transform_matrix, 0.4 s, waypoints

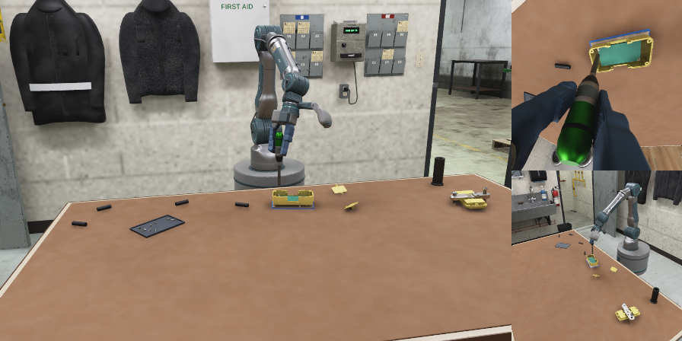R 444 209 195, 41 -8 -91, 19 98 0, 30. Base. Camera 1810 648 550, -89 -35 -28, -36 93 -2
matrix: -0.894 0.191 0.406 0.444 0.175 0.982 -0.075 0.209 -0.413 0.004 -0.911 0.195; gripper: 0.030
base: 0.000 0.000 0.000

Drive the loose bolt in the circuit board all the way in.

matrix: -0.894 0.191 0.406 0.444 0.175 0.982 -0.076 0.209 -0.413 0.003 -0.911 0.187; gripper: 0.000
base: 0.000 0.001 0.000
